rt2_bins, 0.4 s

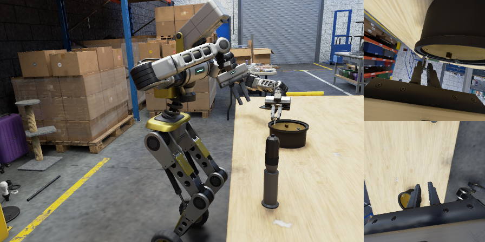R 408 -300 248, 43 0 -91, -78 -50 -37, 19. L 485 -41 117, 5 -88 -47, 100 5 0, 14. Base. Camera 649 -1258 467, -44 85 -28, 89 45 -6

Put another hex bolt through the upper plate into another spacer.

0 128 128 128 128 128 128 211 125 131 121 130 126 126 230 128 128 128
